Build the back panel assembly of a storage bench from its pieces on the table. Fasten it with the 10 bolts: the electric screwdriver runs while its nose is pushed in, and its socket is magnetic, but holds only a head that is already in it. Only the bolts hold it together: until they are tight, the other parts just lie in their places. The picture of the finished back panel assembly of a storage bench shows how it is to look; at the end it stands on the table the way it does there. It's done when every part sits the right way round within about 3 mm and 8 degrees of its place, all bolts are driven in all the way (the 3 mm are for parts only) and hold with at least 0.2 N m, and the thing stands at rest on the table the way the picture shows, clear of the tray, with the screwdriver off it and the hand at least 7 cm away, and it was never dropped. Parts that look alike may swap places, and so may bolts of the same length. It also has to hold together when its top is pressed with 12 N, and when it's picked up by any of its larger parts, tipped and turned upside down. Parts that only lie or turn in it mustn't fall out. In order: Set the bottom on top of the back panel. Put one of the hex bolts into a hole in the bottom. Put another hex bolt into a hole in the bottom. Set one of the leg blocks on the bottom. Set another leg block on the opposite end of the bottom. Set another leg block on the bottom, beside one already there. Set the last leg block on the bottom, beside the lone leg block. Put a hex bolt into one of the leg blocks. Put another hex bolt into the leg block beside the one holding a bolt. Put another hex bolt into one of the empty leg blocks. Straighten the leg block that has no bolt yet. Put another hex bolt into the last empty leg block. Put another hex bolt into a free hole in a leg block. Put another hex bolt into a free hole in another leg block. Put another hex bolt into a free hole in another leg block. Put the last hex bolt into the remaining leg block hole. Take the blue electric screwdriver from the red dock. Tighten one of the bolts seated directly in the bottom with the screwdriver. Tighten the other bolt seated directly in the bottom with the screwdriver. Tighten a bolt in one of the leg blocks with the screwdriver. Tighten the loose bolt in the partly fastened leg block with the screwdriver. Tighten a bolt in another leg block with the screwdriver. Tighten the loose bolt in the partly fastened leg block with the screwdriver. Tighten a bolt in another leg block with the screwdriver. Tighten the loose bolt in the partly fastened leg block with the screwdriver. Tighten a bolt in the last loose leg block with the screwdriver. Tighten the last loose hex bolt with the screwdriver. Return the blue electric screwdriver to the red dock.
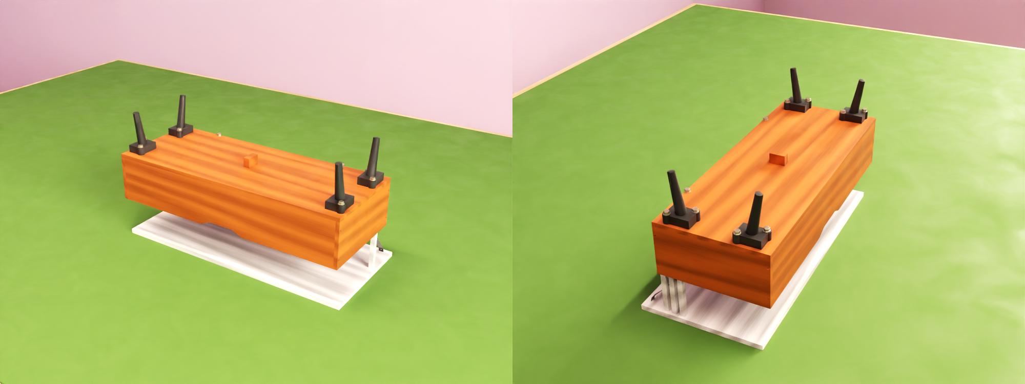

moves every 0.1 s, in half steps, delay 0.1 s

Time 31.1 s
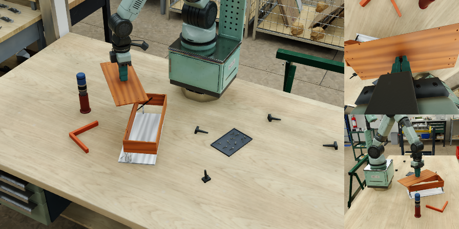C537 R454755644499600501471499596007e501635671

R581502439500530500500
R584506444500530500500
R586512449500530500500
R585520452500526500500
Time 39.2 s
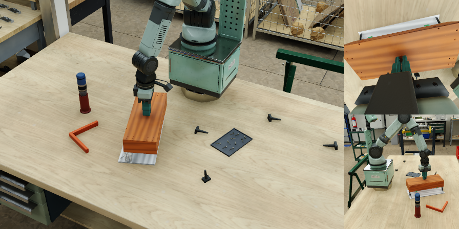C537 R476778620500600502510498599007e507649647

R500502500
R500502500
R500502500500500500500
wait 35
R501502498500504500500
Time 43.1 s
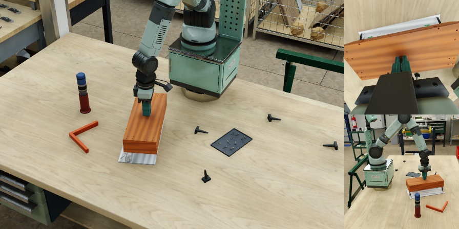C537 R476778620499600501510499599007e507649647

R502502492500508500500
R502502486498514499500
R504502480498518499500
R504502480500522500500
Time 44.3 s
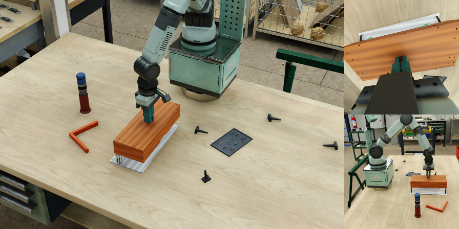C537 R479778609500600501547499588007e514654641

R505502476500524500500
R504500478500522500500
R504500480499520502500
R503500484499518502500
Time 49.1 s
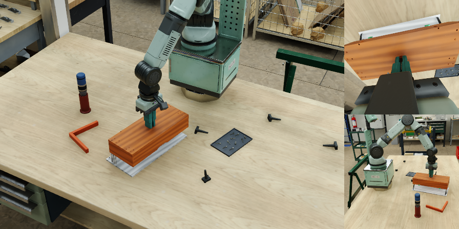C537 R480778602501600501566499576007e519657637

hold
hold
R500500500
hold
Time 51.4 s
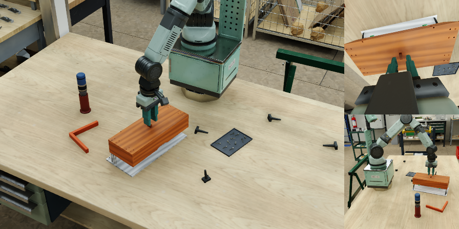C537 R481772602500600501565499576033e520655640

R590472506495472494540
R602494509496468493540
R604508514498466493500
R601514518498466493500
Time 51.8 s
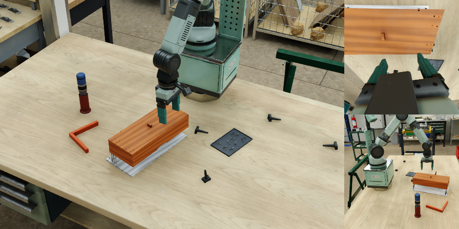C537 R501768604505600498547500588090e527646647

R597520517498466493500
R597526517498464493500
R599528517498464493500
R601528520498466491500
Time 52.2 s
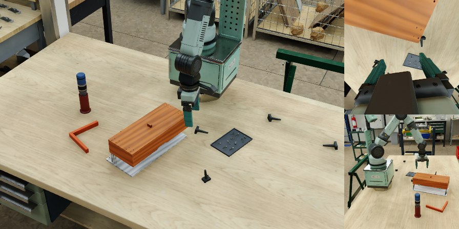C537 R523773607510600498522500598094e532645649

R596530520498466491500
R597532518500466492500
R597536518500466492500
R590536519500468492500
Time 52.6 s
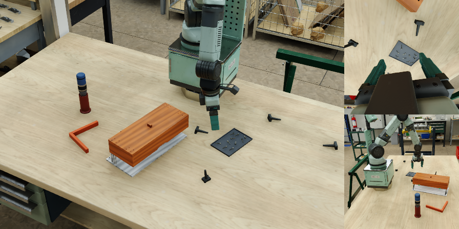C537 R544779611516599501496499600094e536647646

R576532517500472494500
R565528513502478494500
R549524510501482496500
R533520508501488496500
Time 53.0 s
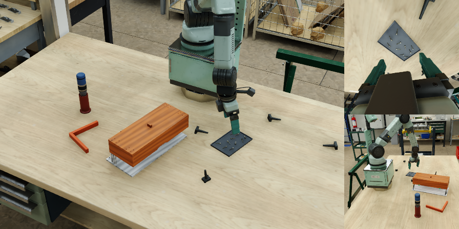C537 R560786614519598505477499597094e541653642

R518510503501494498500
hold
hold
hold
hold
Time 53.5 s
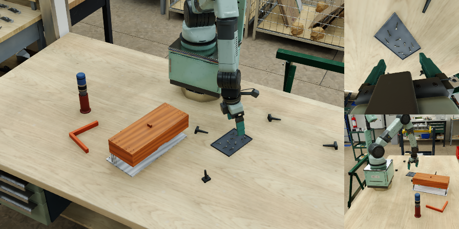C537 R563788615520598506473499596094e543655640

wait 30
R498498499501492498500
R496494499502478494500
R494494498503470490500
R496498501503466489460
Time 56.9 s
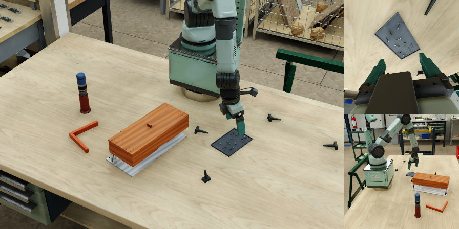C537 R562787615522597509463500593094e541655640

R496502501505464489460
R496504499507462492460
R496506501507464492460
R496506501507464492465
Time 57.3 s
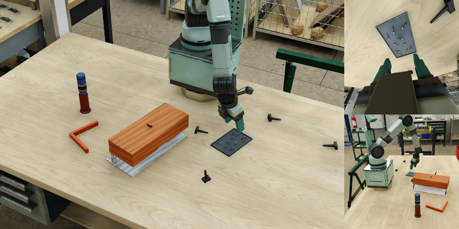C537 R561788615525595519439499580055e536658637

R494506500507464492500
R494504500509464492500
R493506502509464492500
R493506502508464494500
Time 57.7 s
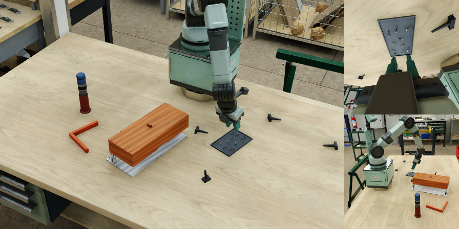C537 R560789615524592531421500561028e534662633

R493506502510464495500
R494504500510464495500
R491506502509464497500
R491506502511462497500
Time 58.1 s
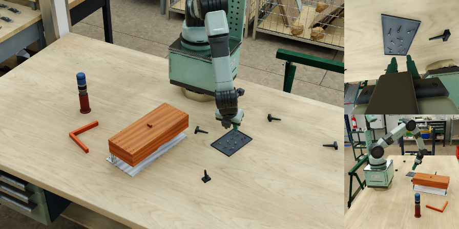C537 R558790615517589543407500537028e534668630

R491506502511464497500
R491506502511464499500
R491506502511464499500
R491506502511464499500
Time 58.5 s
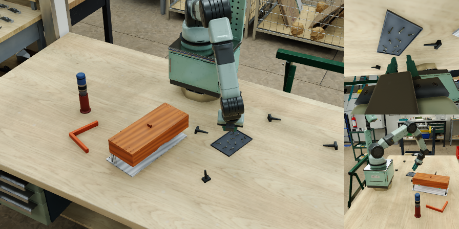C537 R557791616505584553401500510028e537674627

R489506501510464501500
R489506501512464502500
R490506499512464502500
R492506498510464503500
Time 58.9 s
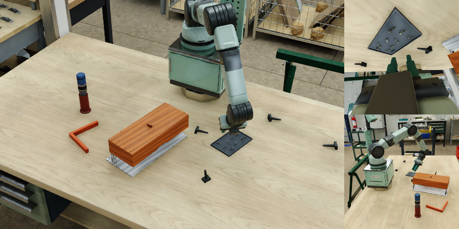C537 R554793616490579560401500483028e541680625

R492504498510464503500
R490504497510464503500
R490506497509464505500
R489506497508464507500
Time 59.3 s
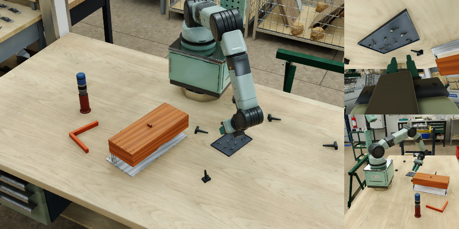C537 R552794615472575560410500457028e547685625

R489506497510464507500
R491506495510464507500
R491506495508464507500
R489506495508464509500
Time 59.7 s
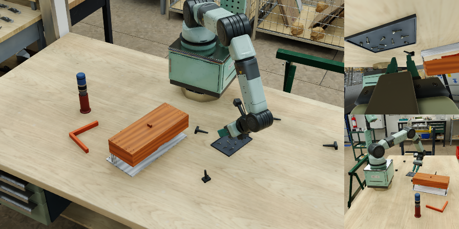C537 R550795614452568555424500435028e554689625

R489506495506464508500
R492504493506464508500
R492504493505462510500
R492506493505462510500
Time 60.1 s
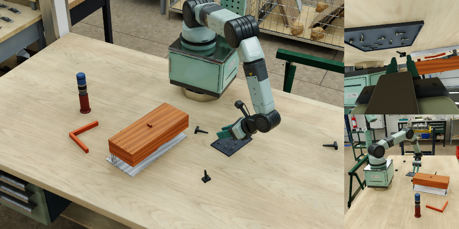C537 R548796613435563543445500417028e561692627

R492508493505464510500
R492506491505464510500
R494504492503468509500
R495504494502472509500
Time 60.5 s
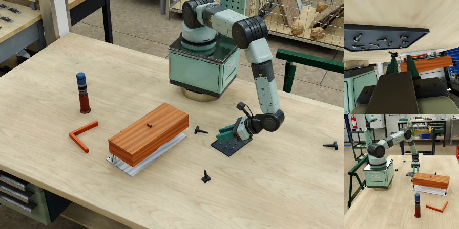C537 R546797611421556526469500405028e568694629

R497502495500482506500
hold
R500500500500498500500
hold
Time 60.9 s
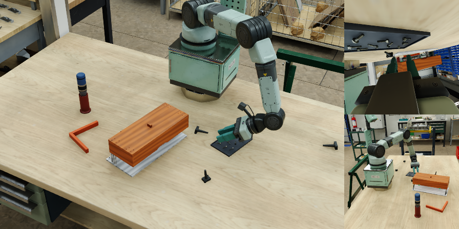C537 R546798611417553517479500402028e572695631

R500500500
hold
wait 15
R500500500500500500483
R500506500
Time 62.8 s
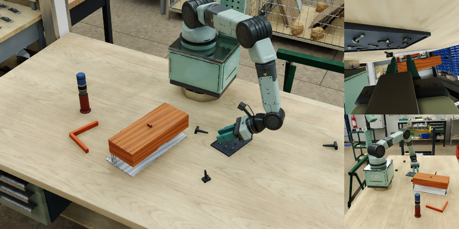C537 R546798611417553517480500402028e572695632

R502514501
R502520501
R500520500
R500516500
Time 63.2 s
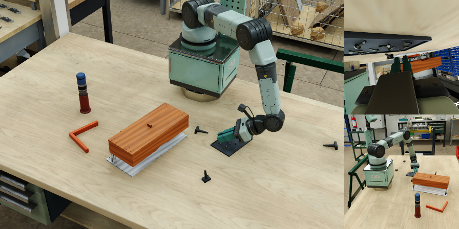C537 R546800611417553517480500402011e573697631

R500512500
R500510500
R500508500
R500508500
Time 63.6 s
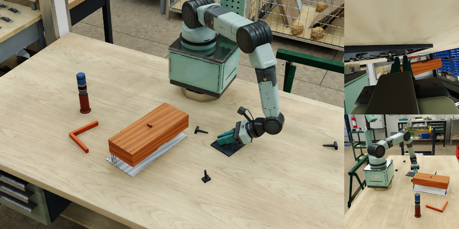C537 R546803611417553517480500402011e573700631

R500508500
R500506500
hold
R499502502
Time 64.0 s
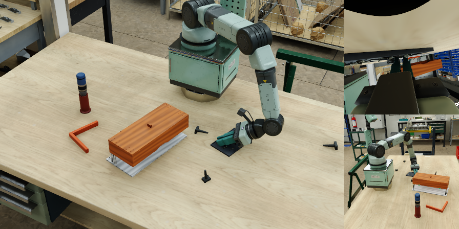C537 R546805611417553517480500402011e573701631

R499502502500500500489
hold
hold
hold
hold
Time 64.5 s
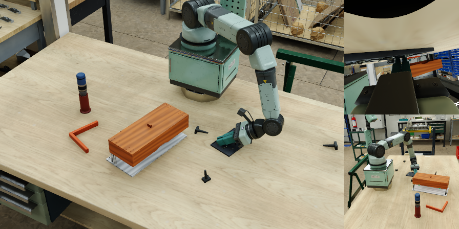C537 R546805611417553517480500402006e573701631

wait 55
R500486500501500498500
R498464501499500496500
R494440500497502489500
R492428500496506480500
R484424497494508471500
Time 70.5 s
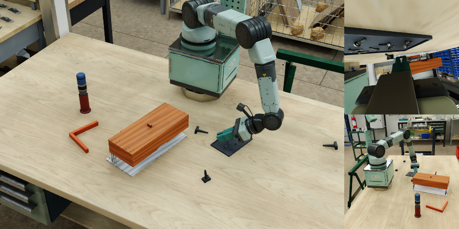C537 R546798611419556517480500402006e571692631

R474428496493508467500
R462436493493510467500
R455440491491510466500
R448448493491510466500
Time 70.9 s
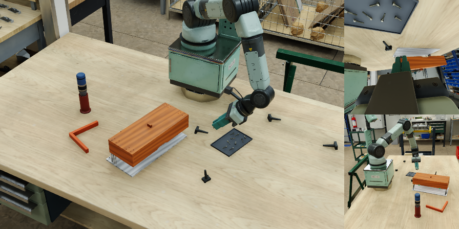C537 R540782610435574518474500403006e556669635

R440456497491508468500
R435464500489508467500
R434468503489508467500
R431474509489508467500
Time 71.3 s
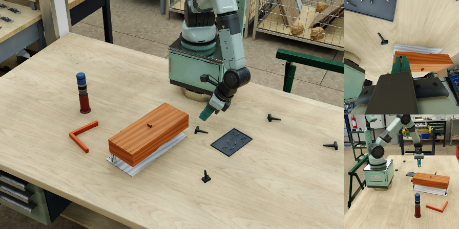C537 R528772609457589515468500405006e537652642

R428478512489508467500
R428484516487508467500
R432490519487508467500
R430496525487510467500
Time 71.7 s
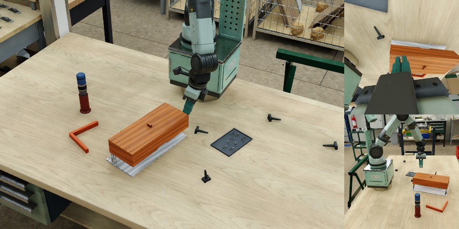C537 R513768612480598508462500407006e517643652

R431498527487508467500
R430500531485508466500
R432504538484508468500
R437512542486508469500
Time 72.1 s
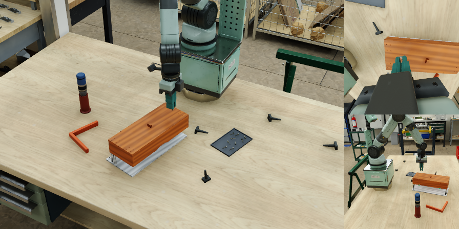C537 R498767617504600498457500410006e495641664

R441516543486508469500
R448518541486508471500
R459522538486508477500
R473524527489506482500
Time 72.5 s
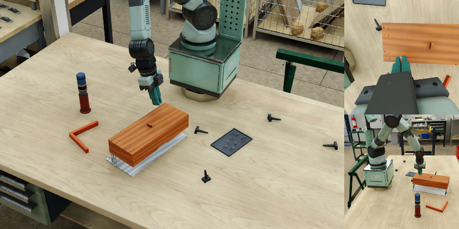C537 R485770626526596487451501413006e471647681

R485522516492504485500
R492514506494502492500
R497506503
hold
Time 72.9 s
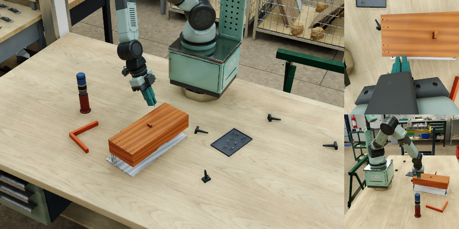C537 R481774631535591479449500414006e460654690

hold
hold
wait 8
R502504501
R502510501
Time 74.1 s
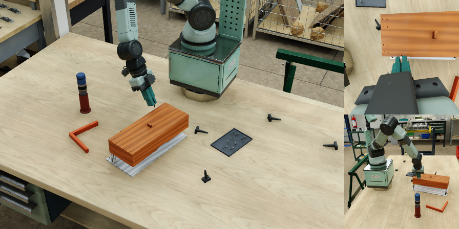C537 R481774631535591479449500414006e460654690

R502510501
R502508501
hold
R501502498
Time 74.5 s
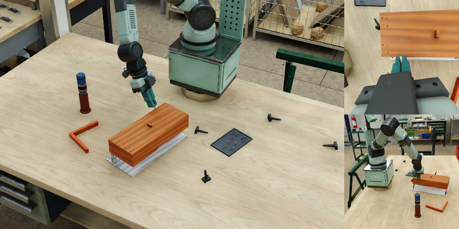C537 R481776631535591479449500414006e459656690

R501502498
R500504500
hold
R500502500
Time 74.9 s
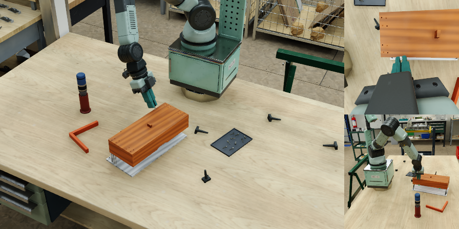C537 R481777631535591479449500414006e459656689

hold
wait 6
R500504500
R501506498
R501508498
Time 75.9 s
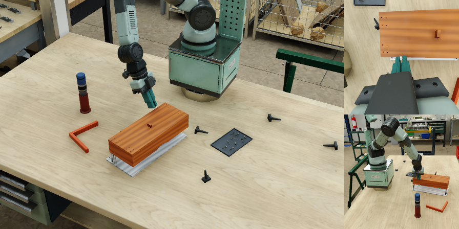C537 R481777631535591479449500414006e459656689

R500508500
hold
hold
hold
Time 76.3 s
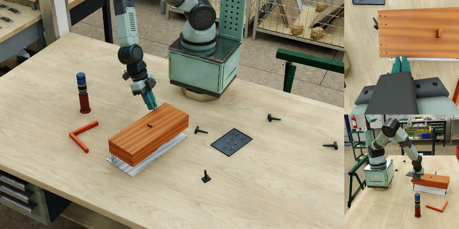C537 R482779631535591479449500414006e458657688

hold
hold
hold
R500500500500500500514
R500500500500500500505
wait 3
